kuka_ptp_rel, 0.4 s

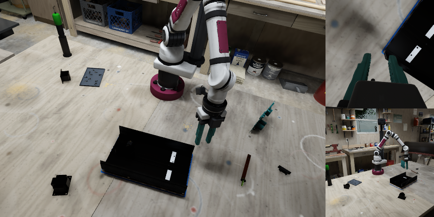R joints -38 27 111 -13 41 -6, 317 240 871, 10 5 -99, 58 -81 2, 29. Camera 760 214 1432, -67 -20 -72, -36 93 8

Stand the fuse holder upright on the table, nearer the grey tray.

PTP_REL {A1 -10.92, A2 6.33, A3 -8.68, A4 0.26, A5 -0.13, A6 0.17}
